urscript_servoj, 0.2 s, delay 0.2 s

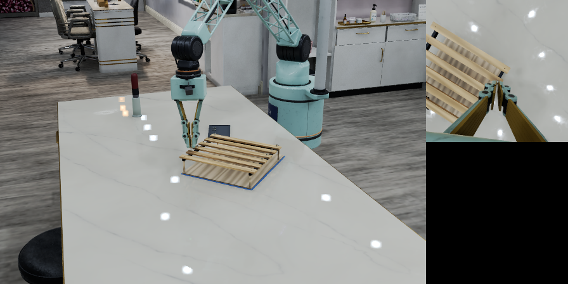R joints -42 49 75 5 52 -30, 732 660 102, 1 10 -100, 93 -36 -2, 5. Torso joints 7. Base. Camera 1115 2313 786, -25 -89 -38, -96 28 -1
servoj([-0.7304, 0.8625, 1.3021, 0.0831, 0.9056, -0.5189])
rq_move(247)
set_torso([0.007])
set_base([0.000, 0.000, 0.0000])

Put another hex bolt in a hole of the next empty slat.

servoj([-0.7314, 0.8679, 1.3011, 0.0834, 0.9011, -0.5183])
rq_move(255)
